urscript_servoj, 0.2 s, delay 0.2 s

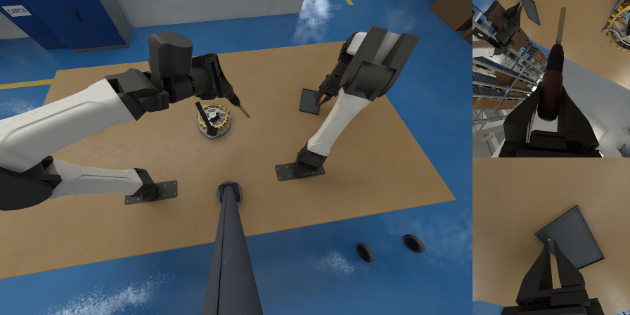R joints -32 23 95 62 90 16, 344 -462 41, 0 -1 -100, 75 67 0, 11. L joints 59 -18 114 18 102 33, 276 -34 257, 64 -66 -39, 50 75 -43, 34. Camera -103 -9 621, 38 -6 -92, -15 -99 0
servoj([-0.5547, 0.4050, 1.6552, 1.0796, 1.5760, 0.2862]) # right
rq_move(218) # right
servoj([1.0253, -0.3174, 1.9954, 0.3074, 1.7796, 0.5767]) # left
rq_move(138) # left

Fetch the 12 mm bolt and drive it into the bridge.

servoj([-0.5491, 0.4010, 1.6842, 1.0511, 1.5764, 0.2052]) # right
rq_move(172) # left
